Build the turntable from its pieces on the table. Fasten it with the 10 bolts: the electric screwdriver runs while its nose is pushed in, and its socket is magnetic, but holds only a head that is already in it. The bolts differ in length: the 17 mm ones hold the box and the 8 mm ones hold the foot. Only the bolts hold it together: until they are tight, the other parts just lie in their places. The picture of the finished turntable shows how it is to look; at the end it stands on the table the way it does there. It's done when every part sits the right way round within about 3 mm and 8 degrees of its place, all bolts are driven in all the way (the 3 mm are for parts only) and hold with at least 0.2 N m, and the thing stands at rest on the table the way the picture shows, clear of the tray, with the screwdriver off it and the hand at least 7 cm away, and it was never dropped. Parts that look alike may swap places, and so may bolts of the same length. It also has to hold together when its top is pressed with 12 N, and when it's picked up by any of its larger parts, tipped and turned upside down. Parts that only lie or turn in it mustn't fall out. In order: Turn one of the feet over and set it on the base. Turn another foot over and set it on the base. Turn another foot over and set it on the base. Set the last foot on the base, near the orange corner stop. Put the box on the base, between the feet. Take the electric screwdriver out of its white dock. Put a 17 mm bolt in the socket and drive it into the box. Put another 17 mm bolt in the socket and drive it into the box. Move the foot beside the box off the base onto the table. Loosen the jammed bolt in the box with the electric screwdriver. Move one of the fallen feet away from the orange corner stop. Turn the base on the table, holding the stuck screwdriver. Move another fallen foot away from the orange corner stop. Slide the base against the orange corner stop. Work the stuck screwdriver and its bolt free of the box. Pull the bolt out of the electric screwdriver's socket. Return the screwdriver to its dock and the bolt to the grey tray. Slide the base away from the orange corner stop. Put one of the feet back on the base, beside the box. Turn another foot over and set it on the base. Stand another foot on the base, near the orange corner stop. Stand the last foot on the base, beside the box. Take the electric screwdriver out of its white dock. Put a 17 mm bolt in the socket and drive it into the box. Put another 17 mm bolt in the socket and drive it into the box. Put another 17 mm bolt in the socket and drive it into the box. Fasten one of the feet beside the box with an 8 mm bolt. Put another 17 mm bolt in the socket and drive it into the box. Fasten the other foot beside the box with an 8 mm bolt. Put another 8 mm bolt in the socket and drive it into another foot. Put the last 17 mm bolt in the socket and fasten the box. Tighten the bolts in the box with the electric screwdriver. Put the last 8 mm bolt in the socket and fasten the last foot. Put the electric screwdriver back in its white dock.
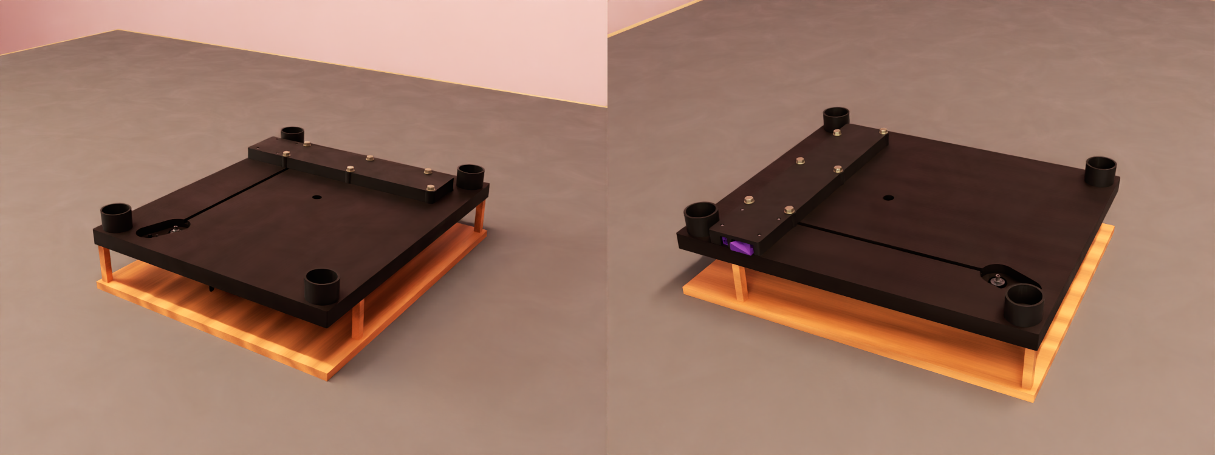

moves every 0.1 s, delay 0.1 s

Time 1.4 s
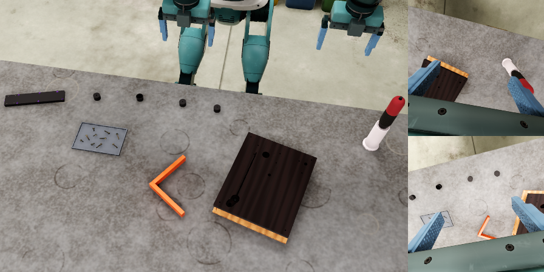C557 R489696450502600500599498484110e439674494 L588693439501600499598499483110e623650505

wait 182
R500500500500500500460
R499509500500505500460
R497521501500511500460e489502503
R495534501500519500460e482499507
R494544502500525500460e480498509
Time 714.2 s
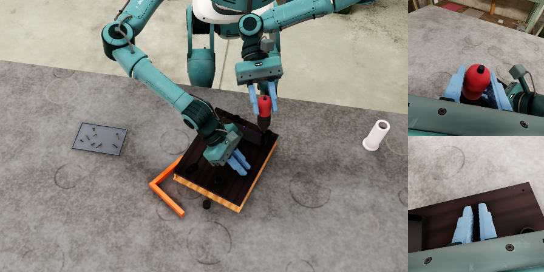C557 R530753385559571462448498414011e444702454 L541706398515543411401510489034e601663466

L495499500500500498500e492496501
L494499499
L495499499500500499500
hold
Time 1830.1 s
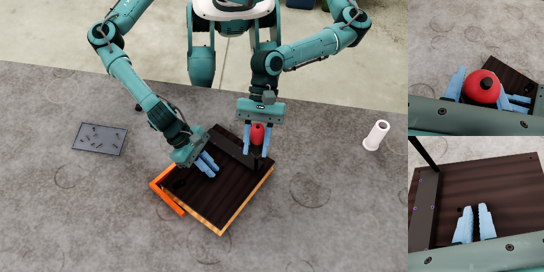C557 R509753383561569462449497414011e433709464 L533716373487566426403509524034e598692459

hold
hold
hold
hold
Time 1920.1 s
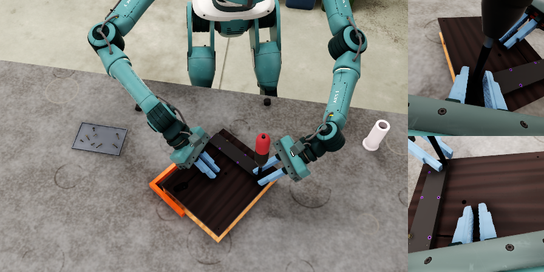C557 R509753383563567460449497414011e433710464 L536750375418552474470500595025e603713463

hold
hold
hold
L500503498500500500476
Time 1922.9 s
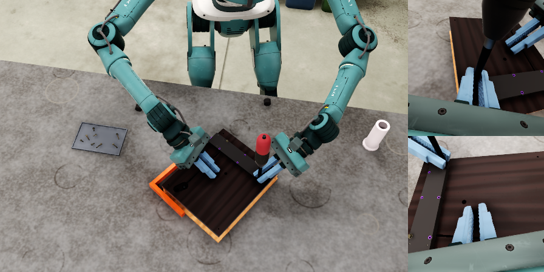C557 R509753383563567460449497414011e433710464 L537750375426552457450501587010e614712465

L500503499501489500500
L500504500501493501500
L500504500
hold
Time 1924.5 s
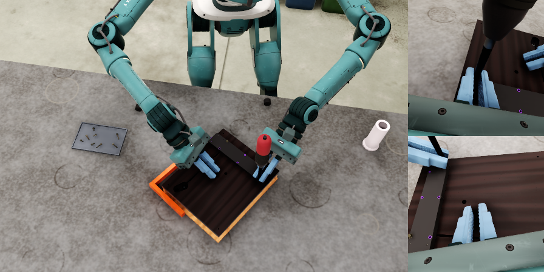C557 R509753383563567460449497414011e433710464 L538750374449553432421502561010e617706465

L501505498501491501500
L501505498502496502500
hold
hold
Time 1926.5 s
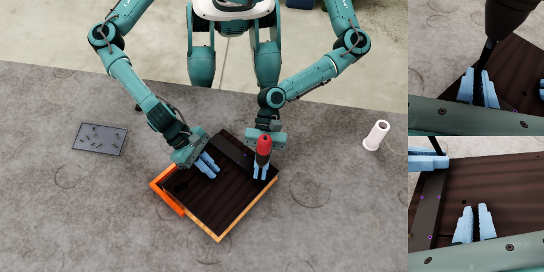C557 R509753383563567460449497414011e433710464 L540750374484552416402503520010e608717465

L500505498502496502500e497496498
L500505498502492502500e492492495
L500505498501489502500e488491494
L500505498501488502500e485491495
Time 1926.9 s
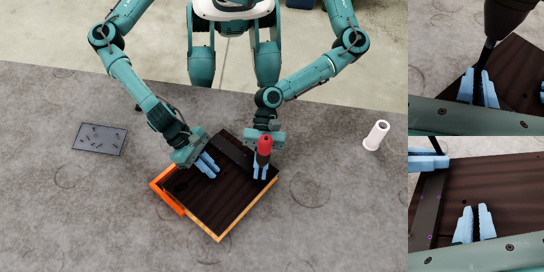C557 R509753383563567460449497414011e433710464 L540750374491552415401503512010e604714463

L501504498501487502500
L501504498501486502500e481496496
L501504498501487502500
L501504499501490502500
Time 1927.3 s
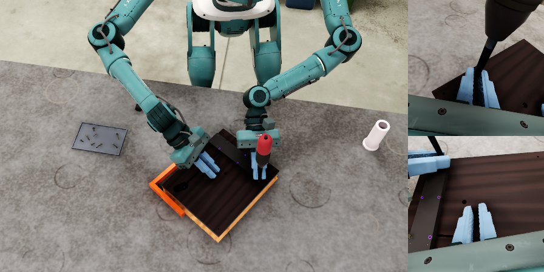C557 R509753383563567460449497414011e433710464 L540750375508552415400503493010e596711462

L501504499501494503500
L501504498501497502500
hold
hold
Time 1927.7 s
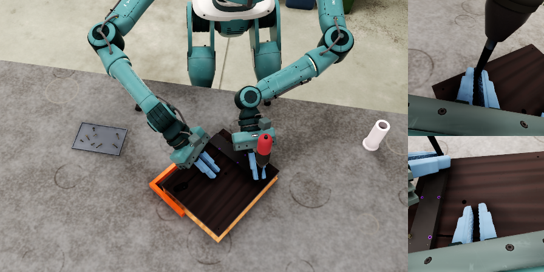C557 R509753383563567460449497414011e433710464 L541750375514552416401503486010e594711461

L500504498
hold
hold
hold
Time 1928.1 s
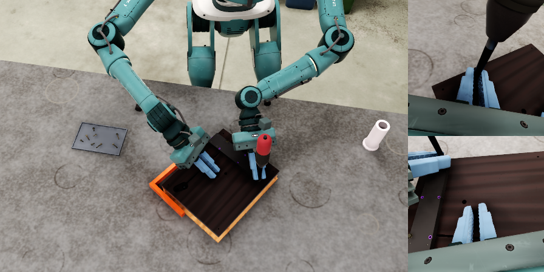C557 R509753383563567460449497414011e433710464 L541750375513552416401503487010e594711462

hold
hold
hold
hold
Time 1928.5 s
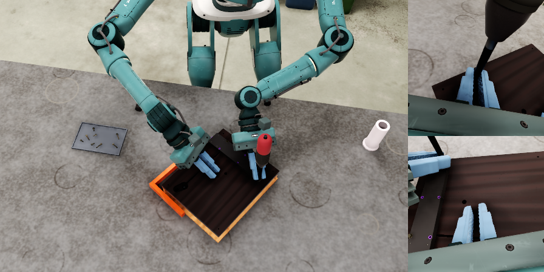C557 R509753383563567460449497414011e433710464 L541750375514552416401503485010e593711461

hold
hold
hold
hold
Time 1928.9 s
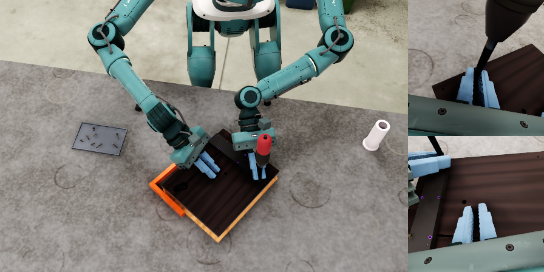C557 R509753383563567460449497414011e433710464 L540750375514552416401503486010e593711461

hold
hold
hold
hold
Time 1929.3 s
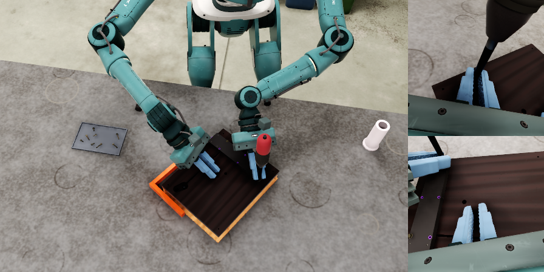C557 R509753383563567460449497414011e433710464 L540750375513552416401503486010e594711462

hold
hold
hold
hold
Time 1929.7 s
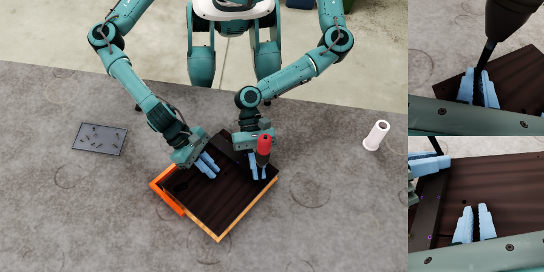C557 R509753383563567460449497414011e433710464 L540750375514552416401503486010e594711462

hold
hold
hold
hold
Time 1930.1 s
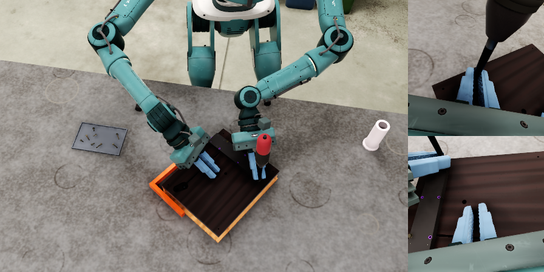C557 R509753383563567460449497414011e433710464 L540750375514552416401503486010e594711461

hold
hold
hold
hold
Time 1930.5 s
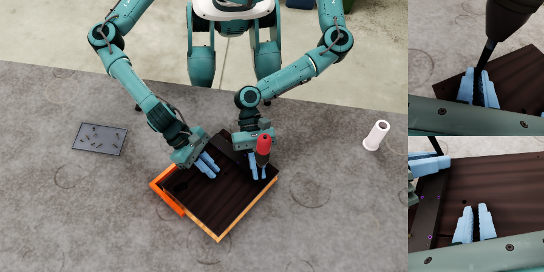C557 R509753383563567460449497414011e433710464 L540750375514552416401503486010e594711462

hold
hold
hold
hold
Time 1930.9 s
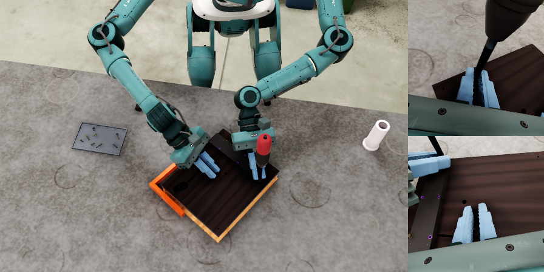C557 R509753383563567460449497414011e433710464 L540750375514552416401503485010e593711461

hold
hold
hold
hold
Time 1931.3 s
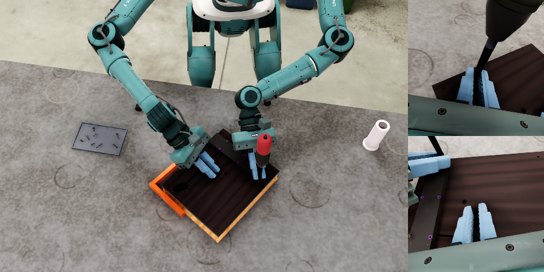C557 R509753383563567460449497414011e433710464 L540750375513552416401503486010e594711462

hold
hold
hold
hold
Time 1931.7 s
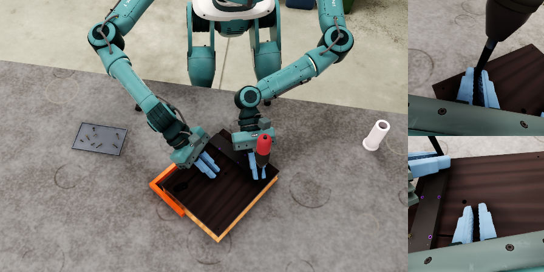C557 R509753383563567460449497414011e433710464 L540750375514552416401503486010e594711461

hold
hold
hold
hold
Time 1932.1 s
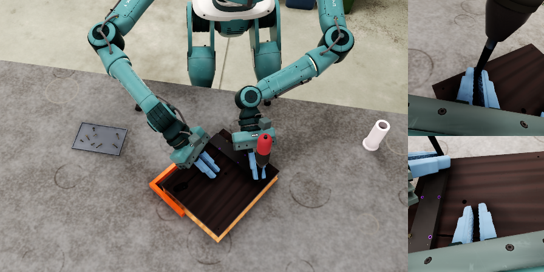C557 R509753383563567460449497414011e433710464 L540750375513552416401503486010e594711462

hold
hold
hold
hold
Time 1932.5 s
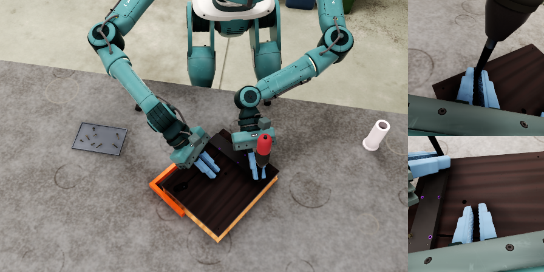C557 R509753383563567460449497414011e433710464 L540750375513552416401503486010e594711462

hold
hold
hold
hold
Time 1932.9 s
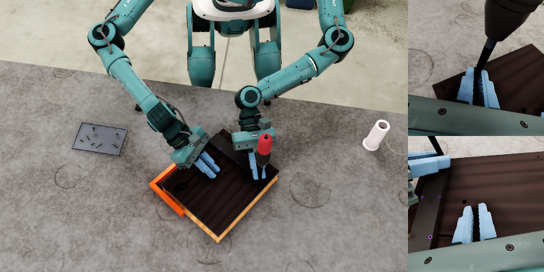C557 R509753383563567460449497414011e433710464 L540750375514552416401503486010e594711461

R499515502
R500507501
R499497500
R498487496502503502500 L501504498
